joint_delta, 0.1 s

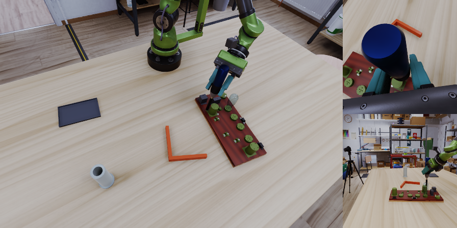R joints -39 16 -16 124 -75 68 -69, 366 -16 149, 29 -70 -66, -92 -38 0, 36. Camera 622 -380 588, -45 34 -83, 52 85 7

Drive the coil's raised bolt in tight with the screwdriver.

R499501501500500501502464
